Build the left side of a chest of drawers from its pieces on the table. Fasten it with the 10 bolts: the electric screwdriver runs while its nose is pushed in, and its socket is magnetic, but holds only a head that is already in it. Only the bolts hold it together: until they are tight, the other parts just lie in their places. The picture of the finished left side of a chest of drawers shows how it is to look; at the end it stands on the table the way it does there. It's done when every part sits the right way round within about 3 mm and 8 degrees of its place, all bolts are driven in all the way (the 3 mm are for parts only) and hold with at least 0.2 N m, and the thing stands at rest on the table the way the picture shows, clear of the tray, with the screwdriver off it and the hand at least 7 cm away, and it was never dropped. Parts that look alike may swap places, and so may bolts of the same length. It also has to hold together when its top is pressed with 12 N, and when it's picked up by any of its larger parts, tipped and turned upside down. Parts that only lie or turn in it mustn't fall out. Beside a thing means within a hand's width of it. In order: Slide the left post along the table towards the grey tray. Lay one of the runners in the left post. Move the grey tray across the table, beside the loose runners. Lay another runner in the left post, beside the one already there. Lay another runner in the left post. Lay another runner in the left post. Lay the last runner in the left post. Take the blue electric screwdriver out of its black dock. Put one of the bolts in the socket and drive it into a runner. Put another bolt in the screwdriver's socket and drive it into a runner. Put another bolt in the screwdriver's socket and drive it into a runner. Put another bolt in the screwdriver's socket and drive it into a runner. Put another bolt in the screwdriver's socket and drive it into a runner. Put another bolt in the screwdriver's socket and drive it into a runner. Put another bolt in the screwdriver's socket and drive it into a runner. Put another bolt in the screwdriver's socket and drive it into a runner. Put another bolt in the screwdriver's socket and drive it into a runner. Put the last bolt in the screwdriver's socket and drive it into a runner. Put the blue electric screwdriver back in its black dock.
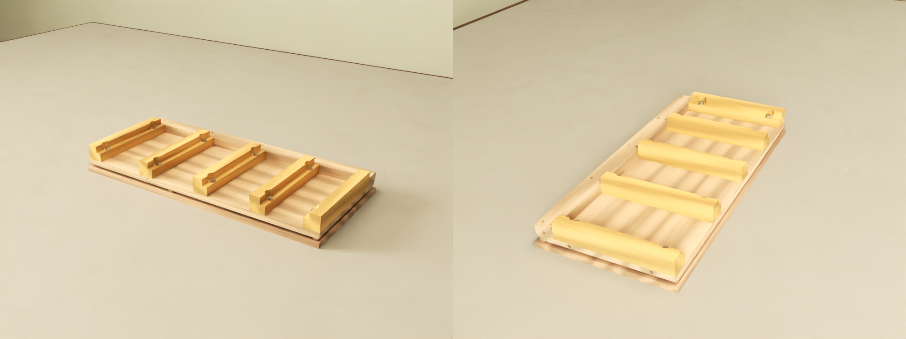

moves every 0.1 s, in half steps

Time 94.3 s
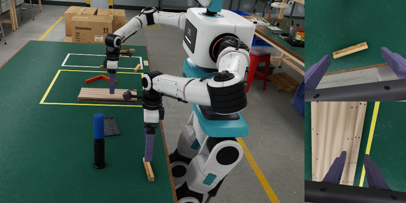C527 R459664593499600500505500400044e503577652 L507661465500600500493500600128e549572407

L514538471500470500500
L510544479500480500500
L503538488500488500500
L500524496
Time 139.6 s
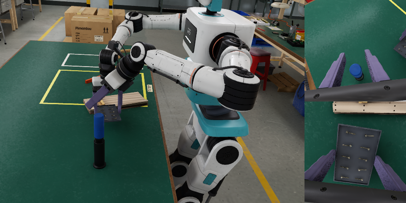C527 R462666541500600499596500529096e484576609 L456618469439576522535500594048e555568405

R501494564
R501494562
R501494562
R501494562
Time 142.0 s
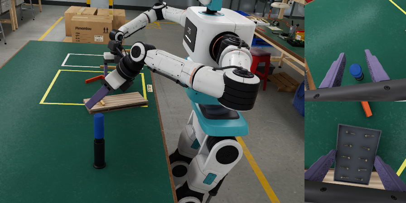C527 R462667626501600499596500529096e519572666 L456618469439576522535500594048e555568405

R497494564
R499496564
R501496562
R501496562
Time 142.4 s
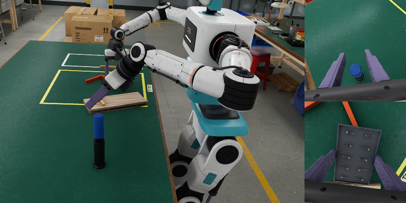C527 R462667640501600499596499529096e525572670 L456618469440576522535500594048e555568405

R499494562
R501492562
R503492564
R503492564
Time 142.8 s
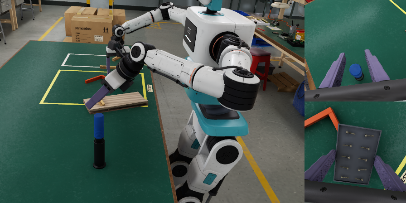C527 R462667654501600499596500529096e529573672 L456618469440576522535500594048e555568405

R499492564502502500500
R499492562
R499492562
R501492562
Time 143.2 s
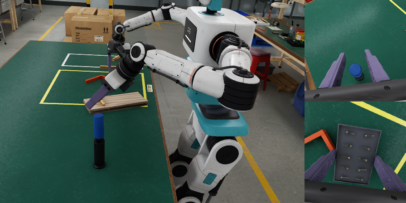C527 R462667669501600500596499529096e531573673 L456618469440576522535500594048e555568405

R501492562
R503494564
R501496562
R499502556
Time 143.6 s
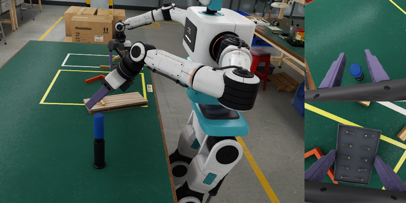C527 R462667683501600500596499529096e531574673 L456618469439576522535500594048e555568405

R500514544
R502528528
R499538512e479510490
R498536502
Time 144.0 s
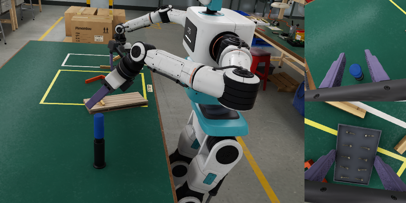C527 R462674690501600500596500528096e527576671 L456618469439576522535500594048e555568405

R500526500
R502516498
R500506498
hold
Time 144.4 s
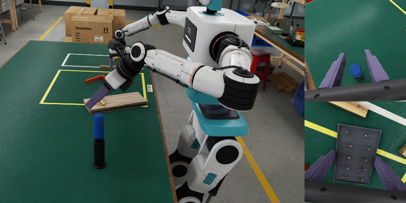C527 R462680689501600500596499529096e525579669 L456618469439576522535500594048e555568405

hold
hold
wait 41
R500498500500500500520
hold
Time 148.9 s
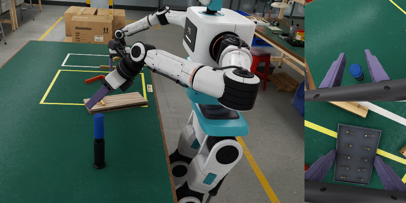C527 R462680689500600500596500528096e525579669 L456618469439576522535500594048e555568405

R500498500
R502500500500500500500
hold
R502494500
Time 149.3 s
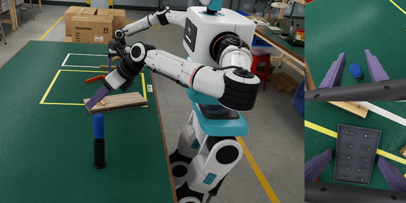C527 R462679690500600500596500528116e525579669 L456618469439576522535500594048e555568405

R500482498
R498464496500498500500
R499448490500494502490
R494442469498482506500
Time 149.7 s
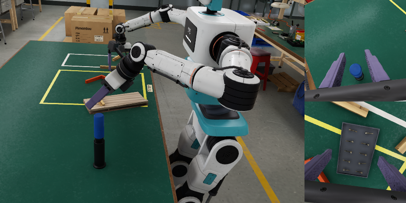C527 R461670688499600500595501532116e529575671 L456618469439576522535500594048e555568405

R490444447495472510483
R489452437495466512500
R489460435497466514475
R487464433497466514500
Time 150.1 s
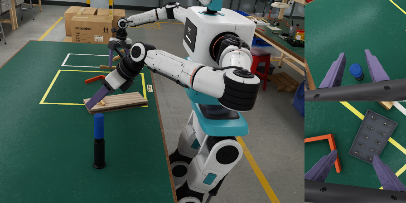C527 R459660674489599496583511555090e537572675 L456618469439576522535500594048e555568405

R489466433495464514492
R489464433497464514500
R491462435499466514492
R489464435499466514500
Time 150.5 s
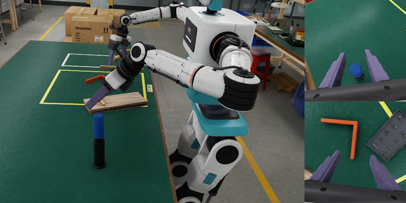C527 R457652659481598491563520575074e542571676 L456618469439576522535500594048e555568405

R489466435499466514492
R489466435499466516500
R491466437501468516494
R493466437503468516500
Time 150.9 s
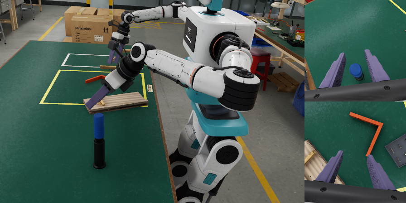C527 R455644645472595486539525588060e544571677 L456618469439576522535500594048e555568405

R493466437503466516495
R491466435503466516500
R489464433505468518496
R489464433505468518500
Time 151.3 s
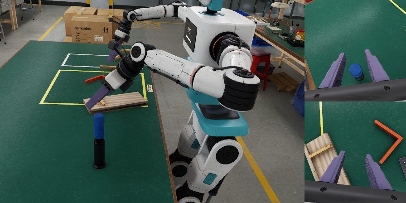C527 R453637631463591481512525596051e544570677 L456618469439576522535500594048e555568405

R489464435505468518497
R489464435507470519500
R489464433506470521500
R489464433508470521500e482490495
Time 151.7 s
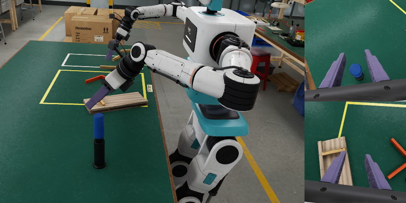C527 R450629616455586476486520597048e542570676 L456618469439576522535500594048e555568405

R489466435508470521500
R487466437508470521500
R487466437510472521500
R489464439510474519500
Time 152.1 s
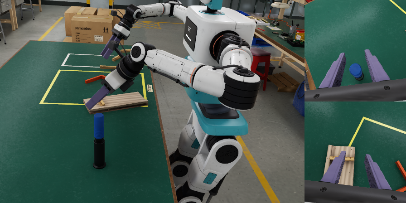C527 R448621602448580472462508592048e536568675 L456618469440576522535500594048e555567405

R492470445509476517500e477488490
R495478461505482514500
R498486478503488510500
R499494490502494504500
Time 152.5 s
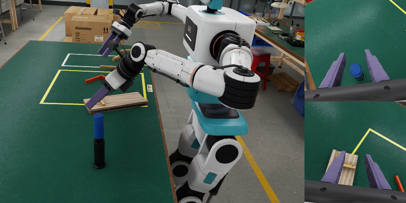C527 R447617595444577469451500587048e532567673 L456618469439576522535500594048e555567405

hold
hold
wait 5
B499500500
B493500500
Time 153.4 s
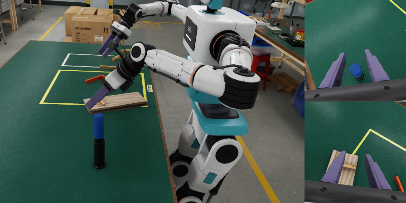C527 R447617595444577468451500587048e532567673 L456618469439576522535500594048e555567405

B484500500
B473500500
B462500500
B453500500
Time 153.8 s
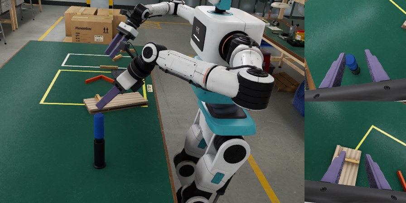C527 R458617596444577468451500587048e543567674 L467618470440577522535500594048e566567406

B447500499
R502498502 B441500499
B437500500
R502498500 B435500500
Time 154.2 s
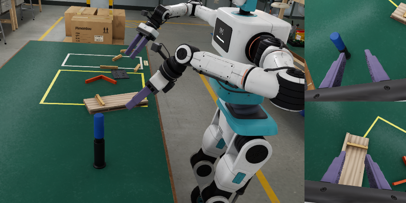C527 R483617598444577468451500587048e569567676 L493618473440576522535500594048e591567408

B435500500
B437500499
B441500499
B446500500
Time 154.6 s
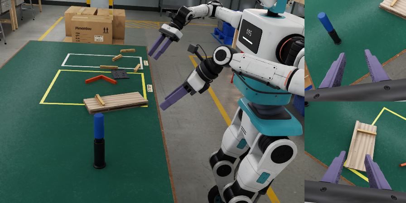C527 R512616601444577469451500587048e598567679 L521617475439576523535500594048e619567411

B453500500
R498502500 B461500500
B471500500
B481500500
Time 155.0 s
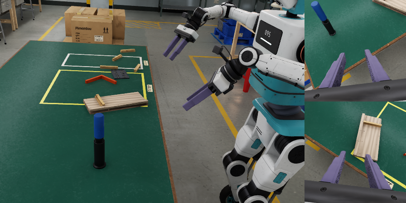C527 R530616602444577469451500587048e615567680 L539617476439576523535500594048e637567412

B491500500
R498502500 L496502502 B498500497
R502502506 L494502506 B501500492
R505500514500504500500 L491500513500502500500 B501500485
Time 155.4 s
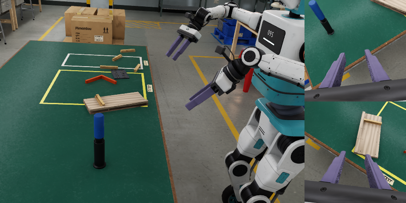C527 R532617604444577469452500588048e620567681 L540618478440576523536500593048e637567413

R508500523500506500500 L491498521500504500500 B500500479
R513500525500504500500 L489500525500506500500 B499500472
R513500524500504500500 L487500526500506500500 B499500466
R514500524500506500500 L488500526500506500500 B500500460
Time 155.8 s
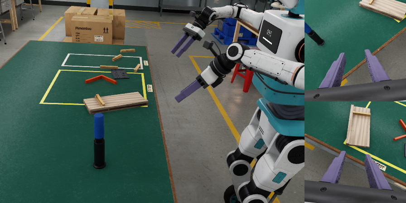C527 R540616620440577476463500593048e636567685 L532618494443576531547500588048e621567417

R514500524500506500500 L490500526500506500500 B500500454
R513500523500506500500 L491500526500506500500 B500500449
R514500521500506500500 L494500525500504500500 B500500444
R514500518 L495500521500504500500 B500500439
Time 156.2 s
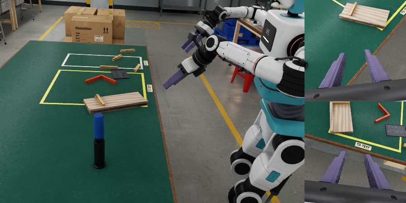C527 R556616643437577489483500598048e663568688 L524618521450577541563500577048e596567428

R515500516500504500500 L496500521500504500500 B500500434
R516500515500504500500 L499498521500504500500 B500500431
R514500513499504498500 L499498519501504502500 B500500428
R512500511 L499500515501504502500 B500500424
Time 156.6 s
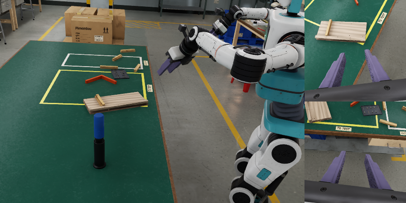C527 R582616666436577504507500600048e697569684 L521617556462576552580500560048e569567449

R512500508500502500500 L502500514 B500500422
R512500507500504500500 L502500514500502500500 B500500420
R510500506 L503500510500502500500 B500500418
R507500503 L503498508500502500500 B500500417
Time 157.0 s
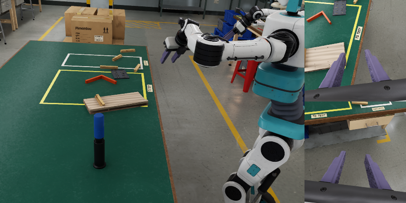C527 R616616683440577521533500594048e732569670 L528618594477577560593500536048e546567477

R506502501 L502498506 B500500418
R503502500500502500500 B500500418
R500500500 B500500418
L499500499 B500500419
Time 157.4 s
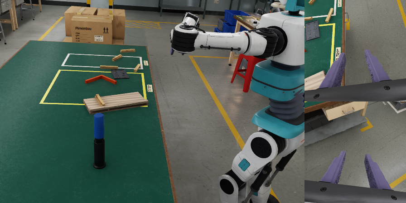C527 R653617691447577536557500582048e761569648 L544618627493577564599500511048e532567510

R497500500 L498500496 B500500421
R493500500500498500500 L496500495 B500500424
R491500499 L494500494500498500500 B500500426
R490500501500498500500 L491500491 B500500429
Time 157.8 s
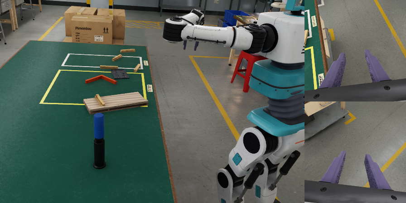C527 R685617690457577547574500567048e781569623 L565618652508577564599500488048e526567541

R488500503500496500500 L491500491500498500500 B500500433
R484500502 L489500489500496500500 B500500438
R482500504501498498500 L485500488500496500500 B500500442
R482500505501496498500 L484500489502496501500 B500500447
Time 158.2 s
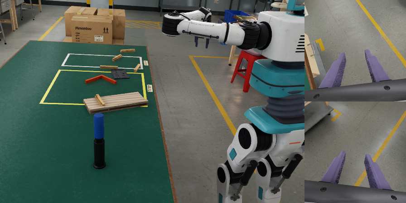C527 R709617684466577554584500554048e792568603 L584618668519577561596500471048e527567565

R480500505500496500500 L484500488500496500500 B500500452
R478500508500496500500 L480500488500496500500 B500500458
R476498510500494500500 L478498488500496500500 B500500464
R476498511500494500500 L478500487500494500500 B500500470
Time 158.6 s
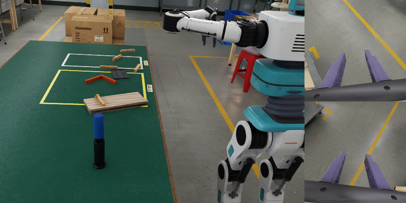C527 R722617679471577557589500545048e797568590 L596617675525577559592500461048e529567579

R477500509500494500500 L477500485500494500500 B500500477
R475500510500494500500 L475502486500494500500 B500500483
R473500512500494500500 L475502486500494500500 B500500489
R473500512500496500500 L475500488500494500500
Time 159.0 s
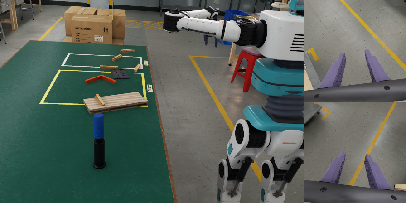C527 R724617678472577557590500544048e797568588 L598618676526576559592500460048e529568581

R473500513500496500500 L475500487500494500500 B502500503
R473500513500494500500 L473500485500494500500 B506500510
R471500512500494500500e491492524 L471502486500494500500 B510500517
R471502512500494500500 L473502486498494500500 B514500524
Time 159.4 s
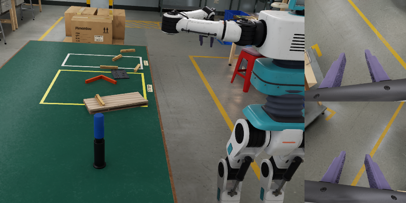C527 R715617684468577555586500550048e794567600 L589617673521576561594500467048e526568574

R471500512500494500500 L475500484498494500500 B519500531
R473500509500494500500 L475500485500494500500 B523501537
R473500509500494500500 L478502485500494500500 B526501543
R472500508500494500500 L480502485500496500500 B529501548
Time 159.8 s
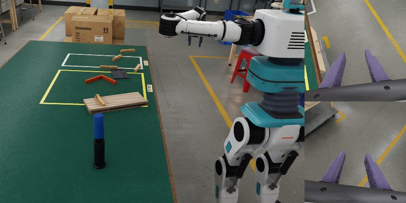C527 R692617700459577549577500563048e783566629 L570618669511577563598500483048e523569562

R475500505500494500500 L481500484500496500500 B533502554
R476500505500494500500 L483500484500494500500 B536502559
R474500503500496500500 L482502482500494500500 B538502564
R478500501500496500500 L487500483500496500500 B541503568
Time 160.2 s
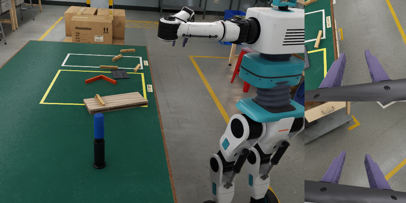C527 R656617719450577539561500579048e761566668 L544618662497576565600500505048e522569546

R481500499502496501500 L490500483500496500500 B543503572
R480500500502496501500 L489502486 B545503575
R485500499500496500500 L493500487498498499500 B547503578
R488500497 L496500488500496500500 B548504580
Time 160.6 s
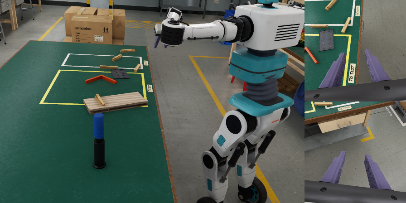C527 R610616731441577525539500592048e724566708 L517617647481577561596500530048e525569530

R490500498500498500500 L494502491 B549504581
R492498497 L496502492 B549504582
R494500497 L500500494 B549504583
B549504583
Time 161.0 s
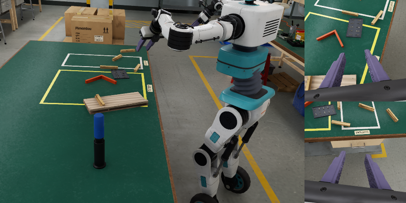C527 R560617732437577508513500599048e676566740 L492618627465576554584500554048e532569516

B549503581
R503498500 L498500501 B548503579
R505498504 L499500506 B547503578
R506498503 L499500505 B545503576
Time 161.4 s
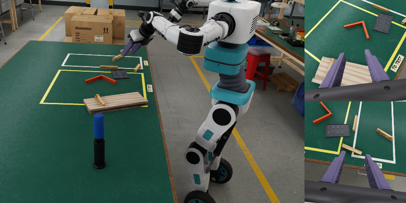C527 R515617723436577492488500599048e626566759 L475618604453576544568500573048e540569506

R506500504500502500500 L498500505499502498500 B543503572
R508500508500504500500 L498500510 B541503568
R510500511 L497500514500504500500 B539503564
R510500514500504500500 L496500516 B536502560
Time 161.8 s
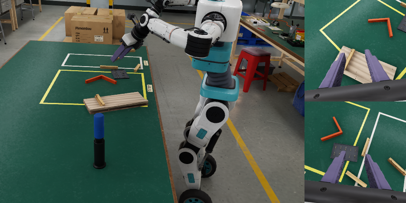C527 R480617707439577480469500595048e581566765 L463618582446577534553500585048e546569499

R512498514500504500500 L496498517500504500500 B533501555
R511498516500504502500 L493498518500504500500 B529501549
R511500520500504502500 L491500520500504500500 B526501543
R513500521500506500500 L491500521500506502500 B522501537
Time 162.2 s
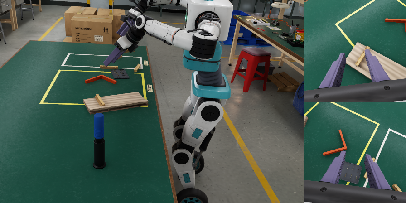C527 R458617694442577473458500591048e551567764 L457618568442577527542500591048e549569496

R512500521500506500500 L490500523500506502500 B518501531
R513498523500506500500 L489500523500506500500e474492506 B514500524
R513498526500506500500 L487498525500504500500 B511500517
R515500528500506500500 L487500528500506500500 B507500510
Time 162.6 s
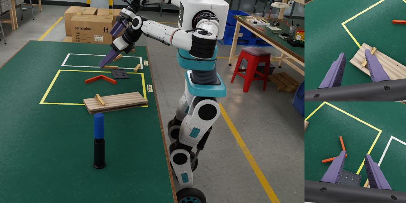C527 R449616690443577471455500589048e538566763 L452617564440576525539500592048e547568495

R514502528500506500500 L486502526500506500500
R512500524500506500500 L488498522500506500500
R510500518 L494496518
R504500510500502500500 L496498510
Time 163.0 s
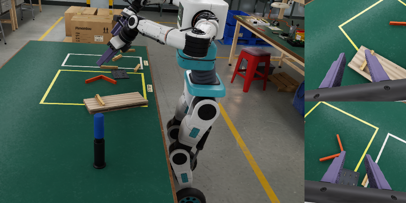C527 R451617694442577473458500591048e542567765 L450617568442577527542500591048e542568496

R502500504 L496500504
hold
hold
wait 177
R500500500500500500504
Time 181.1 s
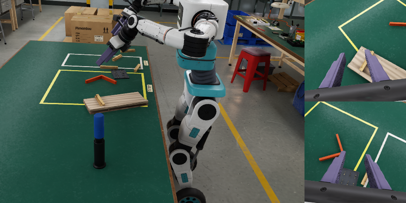C527 R451616695442577473458500591048e543567765 L449617569442577527542500591048e541568496

R500504502502498500500
R498510504506494498515
R496522508512486494500
R494534512516480492515
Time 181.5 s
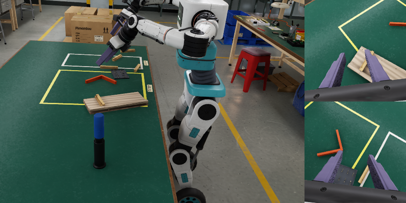C527 R450620696446580474452495587073e541567765 L449617569442577527542500591048e541568496

R490540516520476492500
R490542518524474492513
R492544518524472490500
R492544518524472490512
